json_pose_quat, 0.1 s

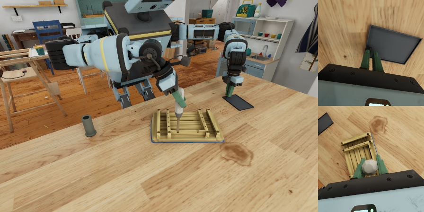R 630 -130 184, 33 41 -85, 78 -63 0, 30. L 537 314 31, 0 0 -100, 96 -27 0, 10. Base. Camera 1020 -490 506, -70 46 -55, 56 83 -1
{"right": {"position": [0.630, -0.130, 0.184], "rotation": [0.116, -0.868, -0.415, -0.247], "gripper": 0.030}, "left": {"position": [0.537, 0.314, 0.031], "rotation": [0.001, -0.797, -0.603, -0.003], "gripper": 0.010}, "base": [0.000, 0.000, 0.000]}

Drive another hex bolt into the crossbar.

{"right": {"position": [0.631, -0.130, 0.184], "rotation": [0.117, -0.868, -0.416, -0.246], "gripper": 0.000}, "left": {"position": [0.536, 0.314, 0.031]}}
